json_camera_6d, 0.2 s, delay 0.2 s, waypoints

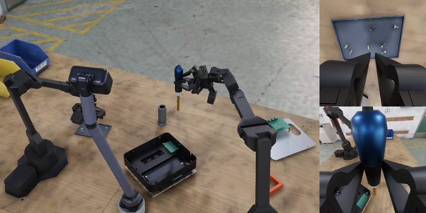R 73 -101 1614, -88 6 47, 34 -60 73, 29. L -314 90 1857, 2 78 63, 92 23 -31, 8. Camera 1282, -2 -78 -63
{"right": {"position": [0.073, -0.101, 1.614], "rotation": [-0.326, -0.799, -0.505, 0.341, -0.598, 0.725], "gripper": 0.029}, "left": {"position": [-0.314, 0.090, 1.857], "rotation": [0.383, -0.587, 0.713, 0.923, 0.227, -0.309], "gripper": 0.008}}

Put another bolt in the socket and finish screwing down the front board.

{"right": {"position": [0.073, -0.101, 1.613], "rotation": [-0.326, -0.799, -0.505, 0.341, -0.598, 0.725], "gripper": 0.024}, "left": {"position": [-0.326, 0.103, 1.874], "rotation": [0.456, -0.566, 0.686, 0.890, 0.274, -0.365], "gripper": 0.008}}
